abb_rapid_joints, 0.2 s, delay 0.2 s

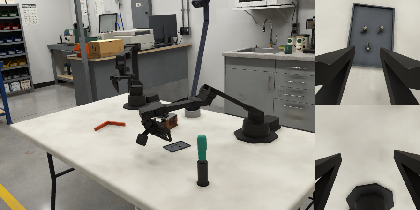R joints 36 -10 108 0 81 -1, 307 -291 188, 1 1 -100, 60 -80 0, 62. L joints 26 59 35 12 122 21, 463 232 53, -61 10 -79, 14 99 1, 30. Camera 1430 1217 632, -65 -70 -28, -72 69 -6
T_ROB_R: MoveAbsJ [35.9,-10.3,108.2,0.1,81.1,-1.0], vmax, fine, tool0;
T_ROB_R: g_MoveTo 62.4;
T_ROB_L: MoveAbsJ [26.0,58.6,35.1,12.2,122.4,21.3], vmax, fine, tool0;
T_ROB_L: g_MoveTo 29.8;

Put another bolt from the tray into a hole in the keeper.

T_ROB_L: MoveAbsJ [25.5,59.2,35.5,12.7,122.0,20.7], vmax, fine, tool0;
